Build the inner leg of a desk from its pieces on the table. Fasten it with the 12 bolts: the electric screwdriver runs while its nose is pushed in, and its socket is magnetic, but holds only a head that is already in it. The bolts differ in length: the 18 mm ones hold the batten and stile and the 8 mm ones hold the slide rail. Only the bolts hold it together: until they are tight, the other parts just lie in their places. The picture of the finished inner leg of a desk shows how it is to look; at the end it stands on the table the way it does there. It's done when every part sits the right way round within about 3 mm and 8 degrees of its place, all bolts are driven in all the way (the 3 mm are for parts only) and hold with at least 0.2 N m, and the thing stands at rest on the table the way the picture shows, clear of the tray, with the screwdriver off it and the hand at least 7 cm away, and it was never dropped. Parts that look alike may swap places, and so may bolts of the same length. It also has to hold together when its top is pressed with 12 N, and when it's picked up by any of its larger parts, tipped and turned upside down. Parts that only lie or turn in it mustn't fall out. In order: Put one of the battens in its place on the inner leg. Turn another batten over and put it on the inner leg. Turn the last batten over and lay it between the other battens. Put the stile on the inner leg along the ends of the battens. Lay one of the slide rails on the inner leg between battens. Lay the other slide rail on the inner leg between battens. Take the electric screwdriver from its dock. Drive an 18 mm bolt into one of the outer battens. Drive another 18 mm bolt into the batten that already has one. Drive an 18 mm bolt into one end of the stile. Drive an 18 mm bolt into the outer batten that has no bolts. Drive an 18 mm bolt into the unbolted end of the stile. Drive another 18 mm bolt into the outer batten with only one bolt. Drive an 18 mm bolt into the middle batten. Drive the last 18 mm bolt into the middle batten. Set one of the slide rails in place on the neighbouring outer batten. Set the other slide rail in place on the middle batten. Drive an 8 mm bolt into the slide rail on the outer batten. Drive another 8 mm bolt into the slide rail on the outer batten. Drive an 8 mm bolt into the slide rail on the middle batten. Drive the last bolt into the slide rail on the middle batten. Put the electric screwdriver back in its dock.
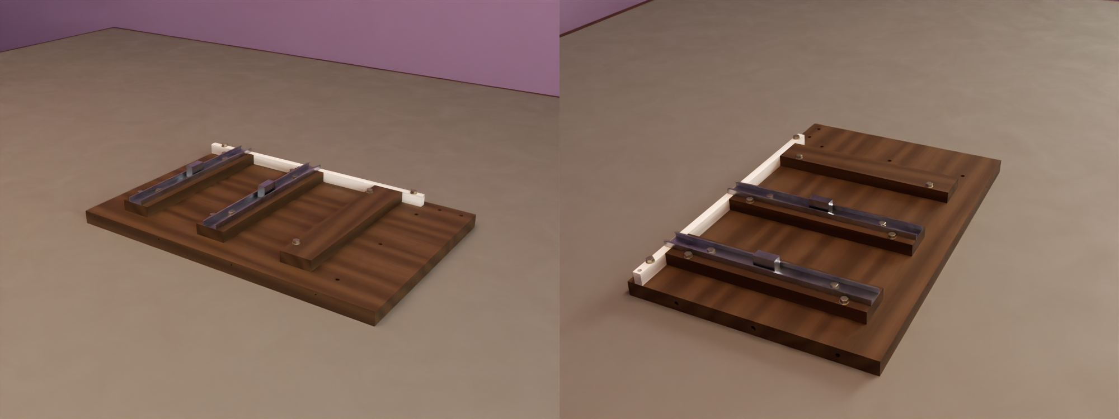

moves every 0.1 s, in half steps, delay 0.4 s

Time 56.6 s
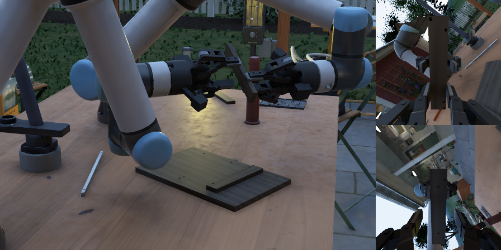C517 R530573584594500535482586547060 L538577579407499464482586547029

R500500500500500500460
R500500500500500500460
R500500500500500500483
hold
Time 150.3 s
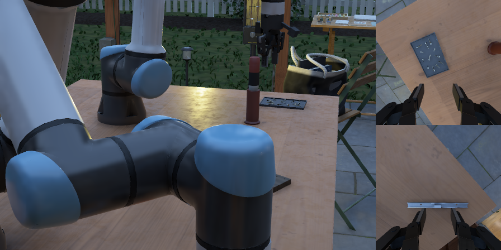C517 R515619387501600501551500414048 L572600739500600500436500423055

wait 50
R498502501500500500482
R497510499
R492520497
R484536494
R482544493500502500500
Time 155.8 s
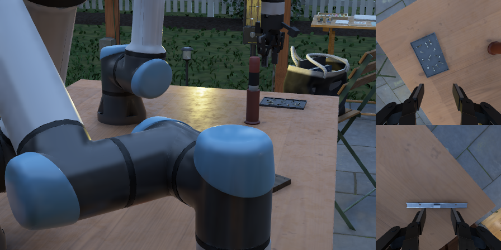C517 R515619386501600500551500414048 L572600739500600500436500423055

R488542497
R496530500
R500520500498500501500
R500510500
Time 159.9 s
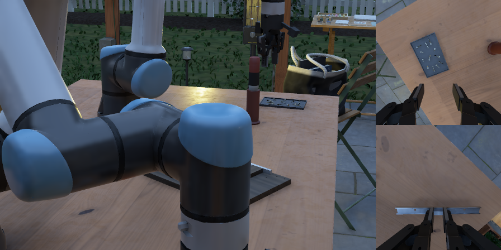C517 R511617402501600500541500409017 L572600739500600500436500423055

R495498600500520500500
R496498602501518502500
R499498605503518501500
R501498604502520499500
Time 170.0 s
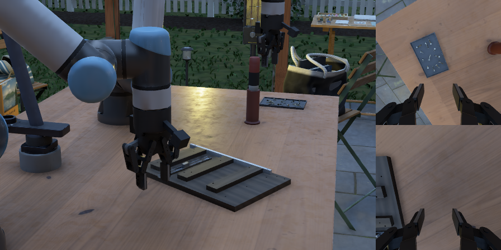C517 R486618532501600501427502432054 L572601739500600500436500423055

R470502400
R468502400496502502500
R468502400496502502500
R467502399496504502500
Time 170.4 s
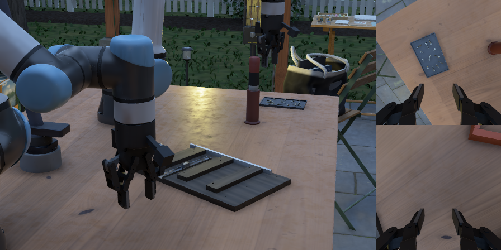C517 R479618511501600501426502433054 L572601739500600500436500423055

R470500400
R469498398498502501500
R469496398498504501500
R470496400
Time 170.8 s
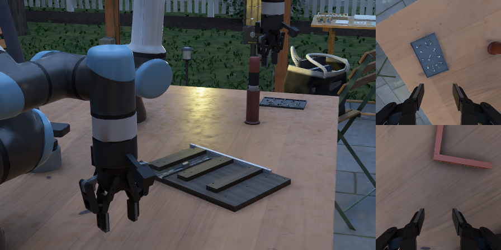C517 R473619490501600501424501435054 L572600739500600500436500423055

R471498397497502503500
R469500398497502503500
R467500399498504501500
R467500399
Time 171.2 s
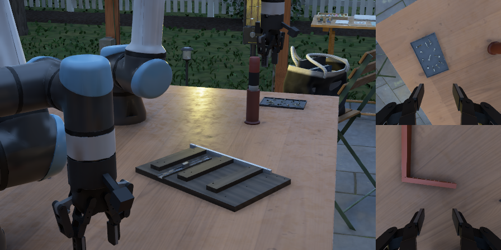C517 R466618468501600501423502437054 L572600739500600500436500423055

R467502399498502501500
R467504399496502502500
R467504399496504502500
R469502396
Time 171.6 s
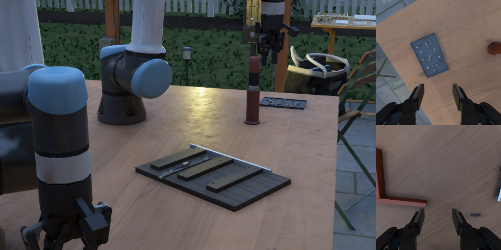C517 R460618446501600501421501438054 L572600739500600500436500423055

R470502395498502501500
R474500403498502501500
R478500418
R484500442498502501500
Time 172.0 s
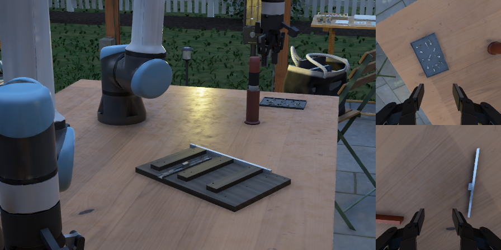C517 R453619425501600500420501440054 L572601739500600500436500423055

R490500465
R495500483
R497500493
hold
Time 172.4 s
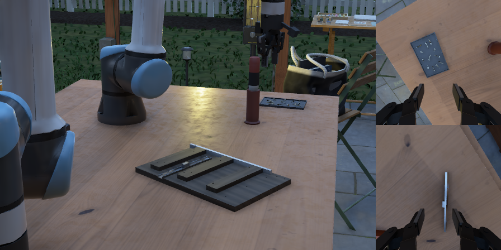C517 R447619406501600500419501441054 L572600739500600500436500423055

hold
hold
hold
hold
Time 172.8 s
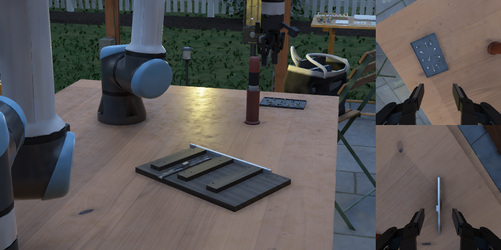C517 R446619402501600500419500441054 L572601739500600500436500423055

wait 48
R502502499500500500468
R505508496
R508520488
R512534477
R513540475
R512538482500498500500
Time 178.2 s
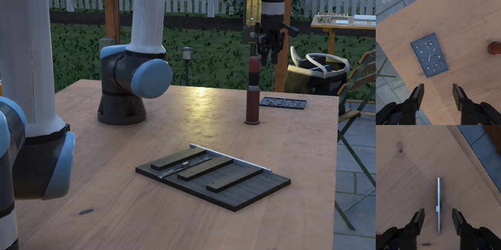C517 R446619402500600500419500441043 L572601739500600500436500423055

R509530490
R504528498
R501522502
R500514500
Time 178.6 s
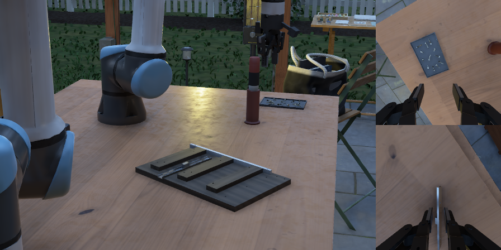C517 R449626398500600500419500441022 L572600739500600500436500423055

R500508500
hold
hold
hold
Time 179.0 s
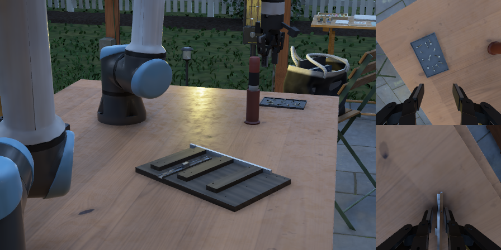C517 R450632397500600500420500441022 L572601739500600500436500423055

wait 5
R500500500500500500478
hold
hold
hold
hold
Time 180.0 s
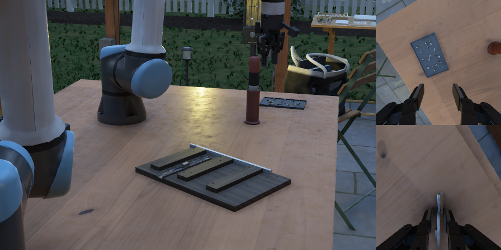C517 R450633397500600500420500441022 L572600739500600500436500423055

hold
hold
hold
hold
hold
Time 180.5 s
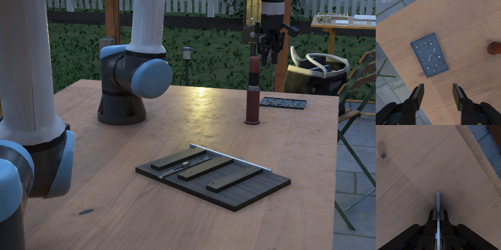C517 R450632397500600500420500440003 L572601739500600500436500423055

hold
hold
R500502500500500500516
hold
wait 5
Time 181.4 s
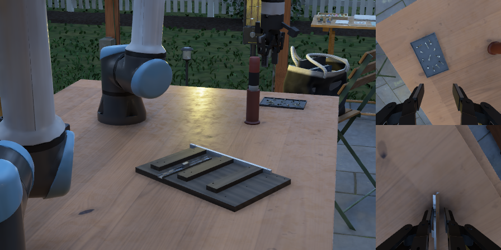C517 R450633397500600500420500440022 L572601739500600500436500423055

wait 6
R500500500500500500490
R500500500500500500490
R500500500500500500480
hold
hold
hold
hold
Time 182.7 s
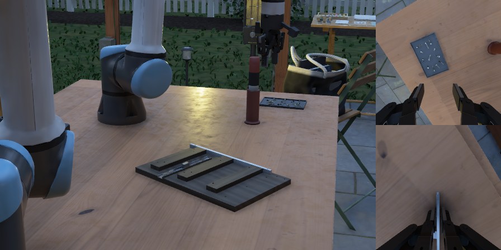C517 R450632397500600500420500441012 L572601739500600500436500423055

hold
hold
hold
hold
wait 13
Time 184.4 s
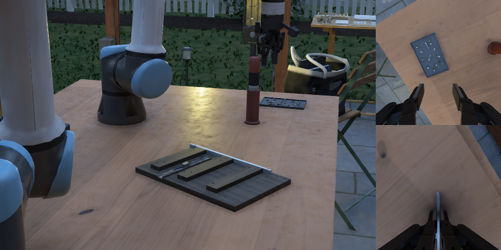C517 R450632397500600500420500441004 L572601739500600500436500423055

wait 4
L500500500500500500475
R500498500 L501500497500502500500
R500494500 L502498490500504500500
R500480500 L506496473500512500500
R500462500 L508492453500522500500
R502444499 L511488430500532500500
R503434501 L517484412500540500500
R507436512504498500500 L520482404500544500500
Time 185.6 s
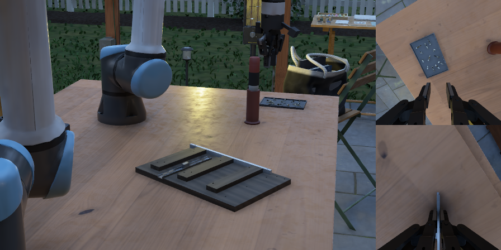C517 R450632397500600500420500441004 L572600738500600500435500424030

R514444527508494503500 L522484404500544500500
R525456548513488505500 L525484400500546500500
R536472569518482507500 L525486400498546501500
R544484583524480509500 L524484398498546501500
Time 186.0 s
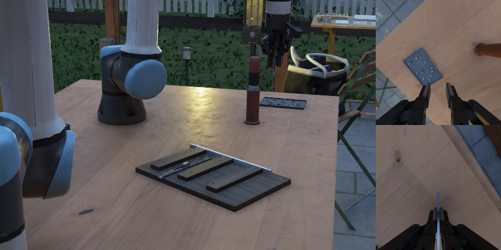C517 R450621397500600499420500441004 L575598724500600501420500440030

R547490589525478509500 L520482400498546501500
R548490592529478507500 L514482400497546499500
R546490591528478505500 L507484405497546499500
R546490593530478504500 L496482408498550501500
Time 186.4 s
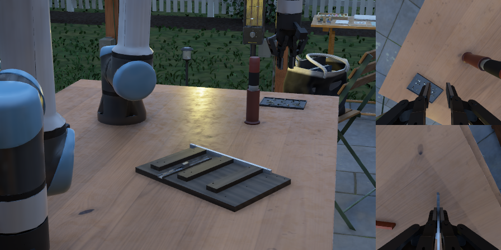C517 R455611407496600507425502434004 L580594703500600501404500471030

R548490592529480503500 L477482412498550501500
R551490594529480503500 L466482410497552499500
R550490592529480503500 L459482413498554501500
R548490592531480502500 L455482415500554500500
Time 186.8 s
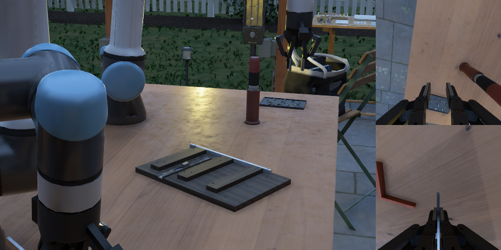C517 R465609427488596524436511424004 L584590681500600501400500506030

R547488595532480499500 L454480413500554500500
R548488597532482499500 L453480409498554501500
R548488597532482499500 L453482409498554501500
R550490596533484497500 L451482410498554501500
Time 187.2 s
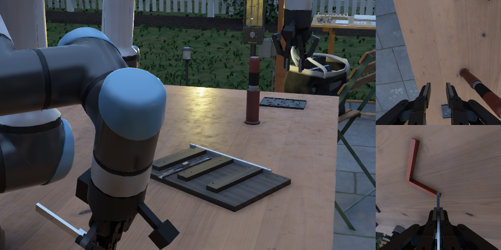C517 R475607447480589540448525418004 L577587661500600501411499545030

R549492594533486497500 L450480413498554501500
R548494597533484497500 L449478411498556501500
R547492595533486495500 L450480413499554503500
R549492594534488494500 L450480413499554503500
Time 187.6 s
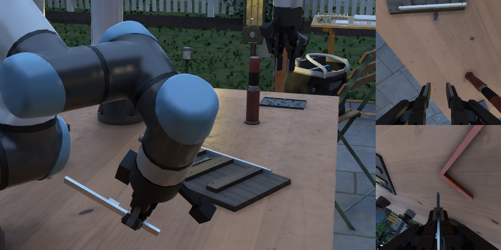C517 R485604468472579555460543419004 L567582642500600501436499577030

R550490592534488494500 L451480412498554501500
R550490592534488494500 L451482410498554501500
R548494592534490494500 L451484412498554501500
R549494594536492493500 L451484412498554501500
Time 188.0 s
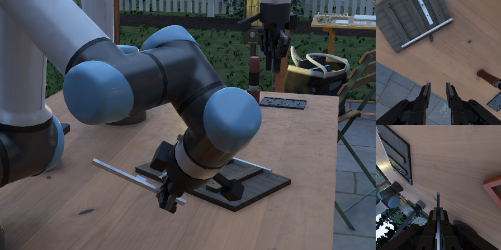C517 R495602489466566568471561426004 L556578623500600501472499596030

R550490592536492493500 L453482411498552501500
R550490592534492492500 L453480411500552500500
R550490592535494491500 L451480410501554502500
R548492592535496491500 L451480412499554503500
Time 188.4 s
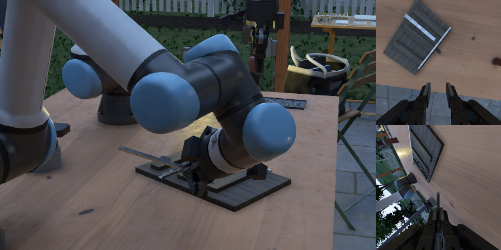C517 R506599509461549578481578441004 L545574603501600501514499599030

R549492594536496493500 L451482412498556501500
R549492590535498491500 L455482415498552501500
R550490587535500491500 L457486416498550501500
R544490583532500493500 L464498426498544501500
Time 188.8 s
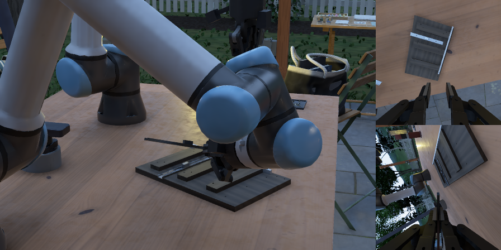C517 R516597529458532585489591461004 L535570584501600501552498586030

R536492569528500494500 L473516448499532503500
R528496549522502495500 L484530468499518503500
R516500528513502499500 L494536485498508501500
R508500514 L499530494
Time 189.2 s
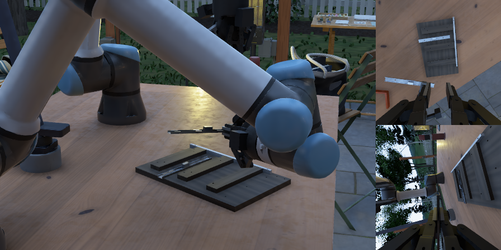C517 R526594549457513589497599484004 L525566565501600501581499558030

R502500506503500501500 L502518499
L502508499
R500502500
hold
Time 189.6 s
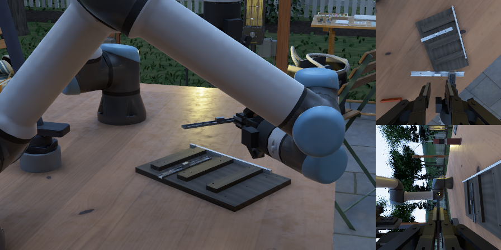C517 R532593560457501590500600499004 L521571557500600501590500544030

hold
hold
hold
hold
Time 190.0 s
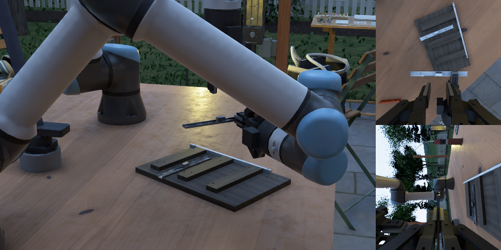C517 R532593560457500590500600500004 L521573556500600500590500544030

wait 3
L501504502
L501510502
L500522500
L500538500
L500546500
L503542501
L502534499
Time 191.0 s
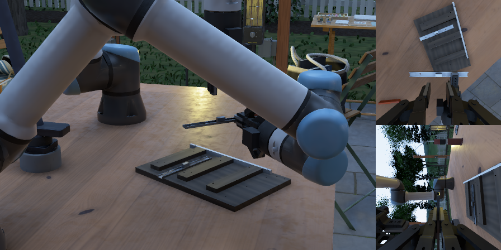C517 R532593560457500590500600500004 L521575557500600500590500544030

L500532500
L500524500
L500516500
hold
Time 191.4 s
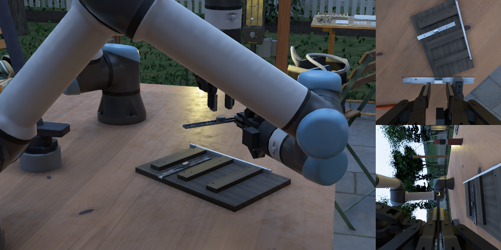C517 R532593560457500590500600500004 L521584557500600500590500544030

L498502501
hold
L500500500500500500476
hold
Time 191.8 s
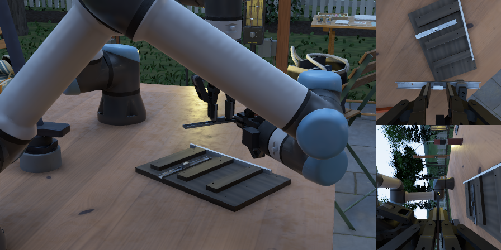C517 R532593560457500590500600500004 L521589557500600500590500544030

hold
hold
hold
hold
